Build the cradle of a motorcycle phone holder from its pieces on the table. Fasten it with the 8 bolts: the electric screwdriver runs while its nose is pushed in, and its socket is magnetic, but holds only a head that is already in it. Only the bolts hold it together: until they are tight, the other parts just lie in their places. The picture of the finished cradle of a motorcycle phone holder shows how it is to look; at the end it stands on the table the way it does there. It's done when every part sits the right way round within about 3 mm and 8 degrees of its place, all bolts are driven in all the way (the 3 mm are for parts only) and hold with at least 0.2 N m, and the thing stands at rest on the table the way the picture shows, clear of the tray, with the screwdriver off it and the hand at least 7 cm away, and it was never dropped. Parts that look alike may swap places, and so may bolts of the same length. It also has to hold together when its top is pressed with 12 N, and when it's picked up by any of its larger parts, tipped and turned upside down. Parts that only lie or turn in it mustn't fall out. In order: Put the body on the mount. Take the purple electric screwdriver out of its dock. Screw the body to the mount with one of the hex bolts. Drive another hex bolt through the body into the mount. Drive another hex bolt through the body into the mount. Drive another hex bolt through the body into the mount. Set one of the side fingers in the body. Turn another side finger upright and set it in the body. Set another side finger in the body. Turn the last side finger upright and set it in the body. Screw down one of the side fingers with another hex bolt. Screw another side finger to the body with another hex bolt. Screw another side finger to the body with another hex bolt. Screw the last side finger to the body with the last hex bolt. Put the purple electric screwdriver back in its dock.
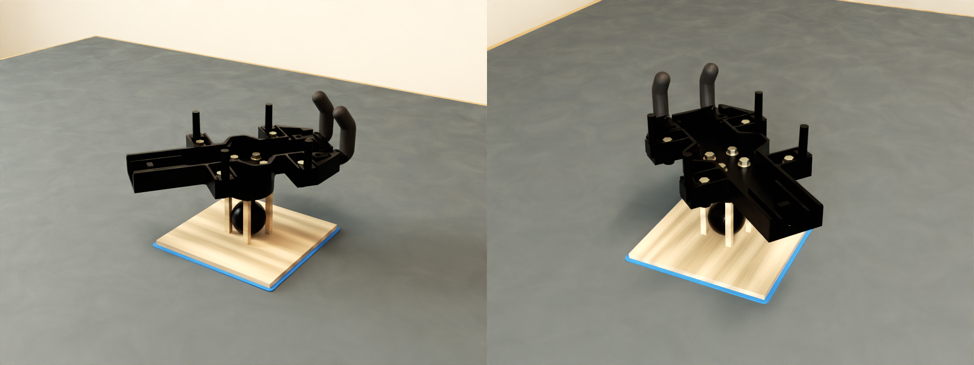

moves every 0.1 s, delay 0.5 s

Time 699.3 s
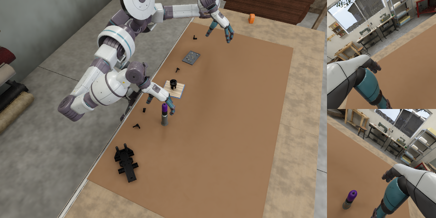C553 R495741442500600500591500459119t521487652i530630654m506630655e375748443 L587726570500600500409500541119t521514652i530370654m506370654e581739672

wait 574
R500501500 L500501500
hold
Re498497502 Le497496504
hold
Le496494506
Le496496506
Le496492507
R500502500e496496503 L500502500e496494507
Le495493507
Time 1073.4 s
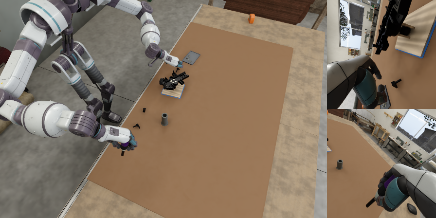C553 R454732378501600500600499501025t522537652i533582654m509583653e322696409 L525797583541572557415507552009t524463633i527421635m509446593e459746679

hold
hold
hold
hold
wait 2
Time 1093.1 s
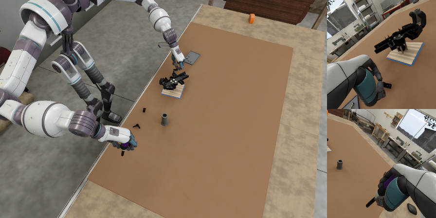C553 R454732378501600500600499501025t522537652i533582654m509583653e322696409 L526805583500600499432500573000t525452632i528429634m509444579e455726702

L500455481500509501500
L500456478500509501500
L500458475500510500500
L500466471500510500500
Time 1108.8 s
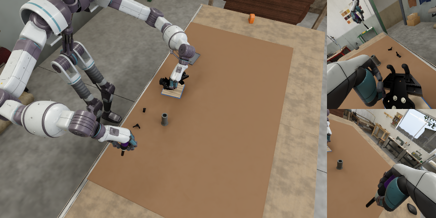C553 R454732378501600500600499501025t522537652i533582654m509583653e322696409 L517788519493600497535505593000t525452633i527429635m509444579e482737642

hold
Lt500501500m500500501
Lt500504500i499496500m500501506
Lt500506500m500502509
Lm500502509
Lm500500507
Li500499500m500499505
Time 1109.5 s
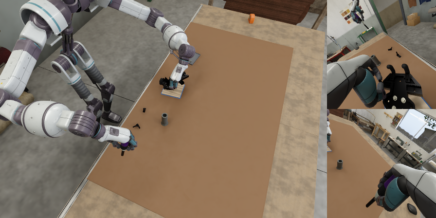C553 R454732378501600500600499501025t522537652i533582654m509583653e322696409 L517788519493600497535505593000t524455633i527427635m509444579e482737642

hold
L499499500t500502500i500498500
L500498500
L500496500
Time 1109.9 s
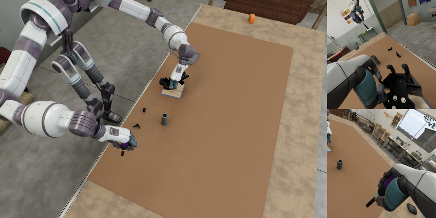C553 R454732378501600500600499501025t522537652i533582654m509583653e322696409 L517788519493600497535505593005t524461633i526423635m509447589e482737642

L500494500
L497489498500501500500
L494485495500502500500
L487482489501504499500m500500501
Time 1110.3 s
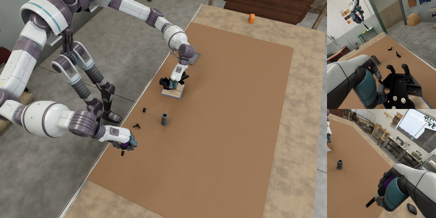C553 R454732378501600500600499501025t522537652i533582654m509583653e322696409 L517788519493600497535505593008t524462633i526422635m509446592e482737642

L480482483501506499500e507492487
L472483476501508499500
L465486472501510499500
L460492468502510498500
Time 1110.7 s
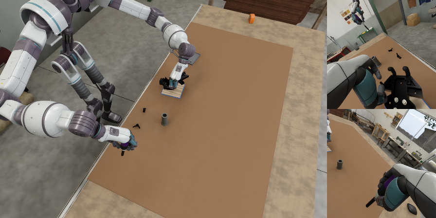C553 R454732378501600500600499501025t522537652i533582654m509583653e322696409 L517784518494600497536505593009t524463633i526421635m509445592e483736642

L461496466501510498500
L460499466501509499500e500501468
L460501467500509499500
L462502469500508499500
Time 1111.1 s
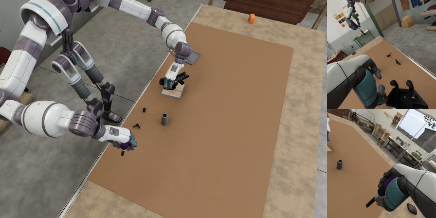C553 R454732378501600500600499501025t522537652i533582654m509583653e322696409 L508777511495600499545504589010t524463633i526421635m509446593e485733638

L464508472500507500500
L469515476499506500500
L474522480499507499500
L480528485499507499500
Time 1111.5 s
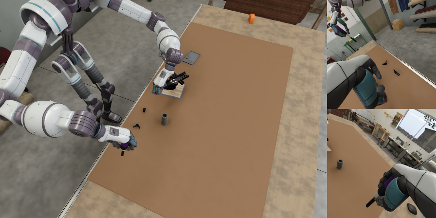C553 R454732378501600500600499501025t522537652i533582654m509583653e322696409 L491776497497600501557501582010t524463633i526421635m509445593e485734625

L483531487499507500500
L486531489499506500500e492510487
L488527490499505499500
L492520493499504499500
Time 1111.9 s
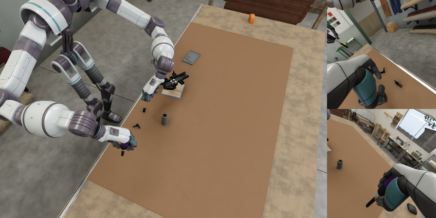C553 R454732378501600500600499501025t522537652i533582654m509583653e322696409 L477781486498600501565500576010t524463633i526421635m509445593e483737613

L494513495
L497506498500501500500
hold
hold
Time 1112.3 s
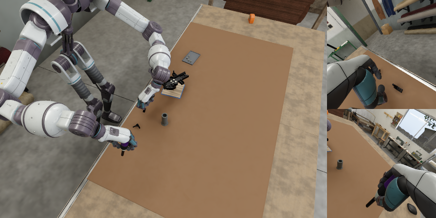C553 R454732378501600500600499501025t522537652i533582654m509583653e322696409 L471793480499600500572500570010t524463633i526421635m509445593e479742606

hold
hold
hold
hold
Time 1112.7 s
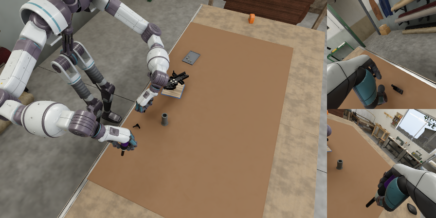C553 R454732378501600500600499501025t522537652i533582654m509583653e322696409 L469798478499600500574500567010t524463633i526421635m509445593e477744603

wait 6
L500501501
L500503503
L499507506
L498511509500501500500
L497515512
L497518512499501499500t500498500i500502499m500500499
L497519510t500495499i500505498m500500496
L497516506t501493498i501507498m500501496
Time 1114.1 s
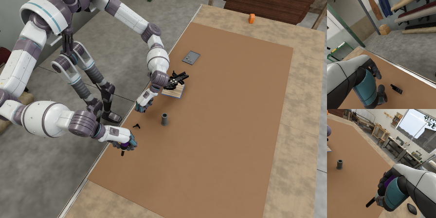C553 R454732378501600500600499501025t522537652i533582654m509583653e322696409 L469799479499600500574500567010t524463633i526421635m509445593e477744604

L499511503i501505498m500500496
L499508501t500502501i500497501m500500503
L500504501i499495502m500500503
Lm500500504
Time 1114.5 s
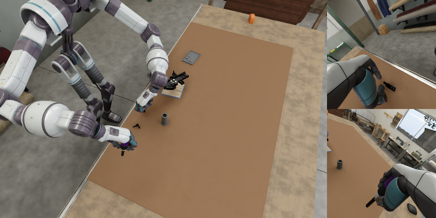C553 R454732378501600500600499501025t522537652i533582654m509583653e322696409 L468805483500600499575500566008t524462633i526422635m509445593e476747608

Lt500500501i500500501
L500500500t500498500
Lt500496499i500503499m500500499
Lt500494498i500505498m500501496
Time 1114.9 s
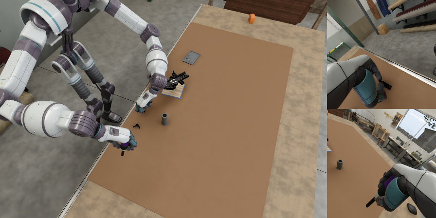C553 R454732378501600500600499501025t522537652i533582654m509583653e322696409 L467810484500600499575500566001t525457632i527426633m509446589e474749609

Lt500494498i501505498
Lm500500496
Lt500496499i500503499m500500496
Lt500496499i500503499m500500496
Li501504499m500500496
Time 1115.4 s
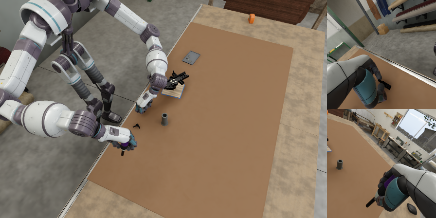C553 R454732378501600500600499501025t522537652i533582654m509583653e322696409 L467810485500600499575500566003t525459633i527424635m509446593e474749609

Lt501496499m500500496
Li501504499m500500496
Lt501496499i501505499m500500496
Li500505498m500499497
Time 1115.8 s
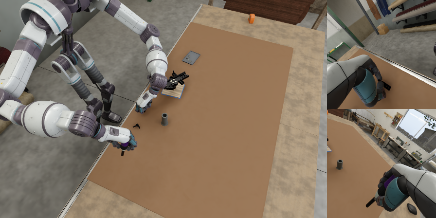C553 R454732378501600500600499501025t522537652i533582654m509583653e322696409 L467810485500600499575500566000t524453631i527428634m509446587e474749609

Lt500495498
L500500500t501494498m500498499
L500499500i501505498
L500497500
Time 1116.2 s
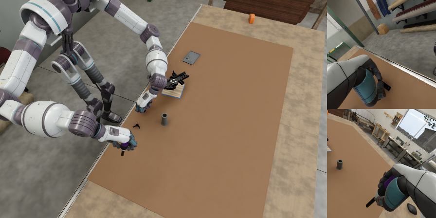C553 R454732378501600500600499501025t522537652i533582654m509583653e322696409 L467810485500600499575500566000t524452632i528429634m509446582e474749609

L500493500t501495498
L500489501
L500491501
L500496501
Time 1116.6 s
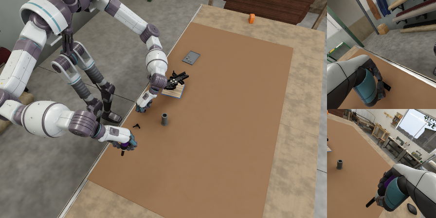C553 R454732378501600500600499501025t522537652i533582654m509583653e322696409 L467810485500600499575500566000t524452632i527429634m509445579e474749609

hold
hold
hold
hold
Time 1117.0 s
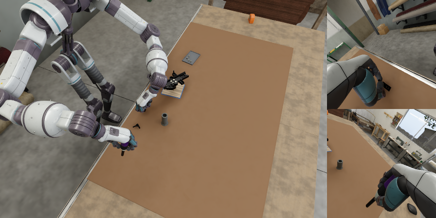C553 R454732378501600500600499501025t522537652i533582654m509583653e322696409 L467807484500600499575500566000t524452632i527429635m509444579e475748609

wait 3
L500499500
L500496500t501496499i501504498
L500491501t501497499
L503482502500497500500
L506472504500495500500i500503498e510488508
L512463506500492500500
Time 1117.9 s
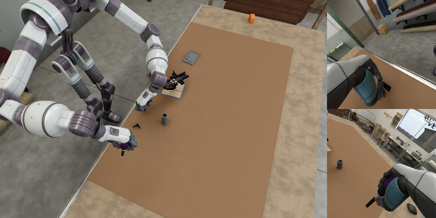C553 R454732378501600500600499501025t522537652i533582654m509583653e322696409 L467806485500600499575500566000t524452632i527429635m509444579e475748610

L516458507500489501500
L519455509500487501500t501497499
L520453510500486500500
L523455511500486500500
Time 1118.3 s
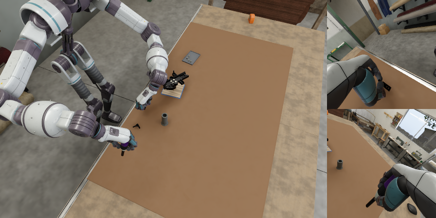C553 R454732378501600500600499501025t522537652i533582654m509583653e322696409 L468801485500600499573500568000t524452632i528429635m509444579e476747610

L525461512500486500500e511481518
L532470516500486500500
L538479519500486500500
L543490522500485501500
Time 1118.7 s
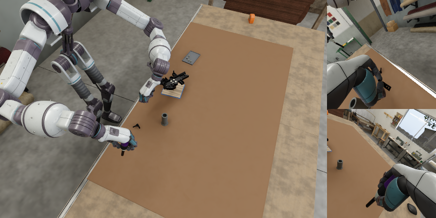C553 R454732378501600500600499501025t522537652i533582654m509583653e322696409 L475784488500600499561501579000t525452633i527429635m509444579e481741616

L547495523500485500500i500503499
L548499524500484500500
L547500523500483499500
L547501524500482499500
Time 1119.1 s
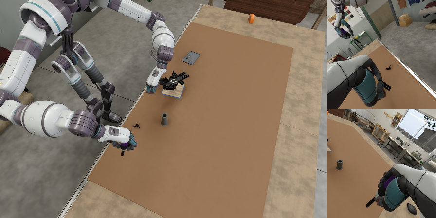C553 R454732378501600500600499501025t522537652i533582654m509583653e322696409 L486769494500600499544500590000t525452633i527429635m509444579e486733624

L547502524500481499500e500493523
L546505524500480499500
L544507523500479499500
L541513521500480499500
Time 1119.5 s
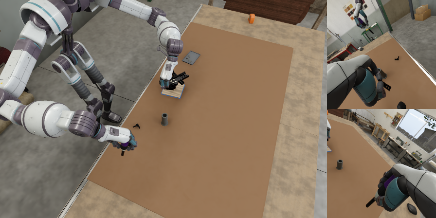C553 R454732378501600500600499501025t522537652i533582654m509583653e322696409 L505767504500600499523501597000t525452633i527429635m509444579e486731634

L538518520500481499500
L530523517500485499500
L522525513499488499500
L513525509499493499500t500497499
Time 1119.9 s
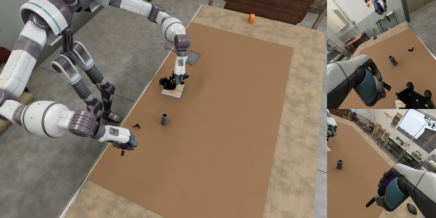C553 R454732378501600500600499501025t522537652i533582654m509583653e322696409 L522768512500600500499500600000t525452633i527429635m509444579e486729643

L506523506500496499500
L501517503
L499512502
L499507501
